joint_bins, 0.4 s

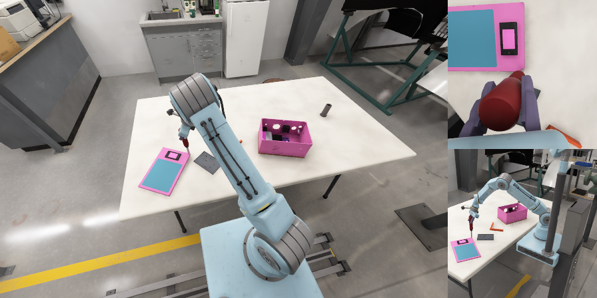R joints -29 50 -23 90 50 49 64, 652 217 955, 19 40 -90, 94 -35 5, 34. Torso joints 584. Base. Camera 14 165 1566, 61 -16 -78, -25 -97 0

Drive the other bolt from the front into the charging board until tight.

114 123 117 147 164 98 164 0 128 128 128 128
